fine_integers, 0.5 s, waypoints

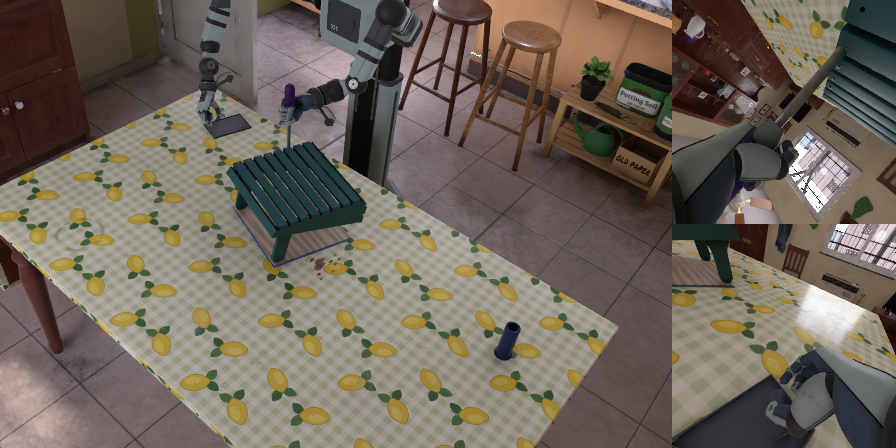R 543 -213 39, -14 47 -87, 99 11 -10, 3, tips 14 28 90, 15 51 92, 5 36 62, -8 34 55. L 642 211 311, 93 35 -9, -34 94 8, 0, tips 30 -53 87, 17 -30 59, 5 -29 58, -8 -27 54. Base. Camera 1823 1338 1449, -58 -44 -69, -65 75 7
54320,-21340,3929,-18111,-19775,-3561,306,1444,2791,9049,1524,5101,9175,503,3613,6207,-815,3358,5537,64228,21135,31103,-2324,16526,3263,0,2953,-5287,8659,1680,-3020,5867,456,-2930,5800,-766,-2658,5376,0,0,0

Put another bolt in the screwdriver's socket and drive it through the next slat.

54300,-21342,3943,-18105,-19770,-3571,286,1442,2761,9115,1520,5106,9170,471,3650,6131,-814,3352,5594,64088,21080,30450,-2352,16559,3244,0,2850,-5387,8605,1817,-3824,4769,423,-3816,4978,-822,-3542,4291,11,15,1
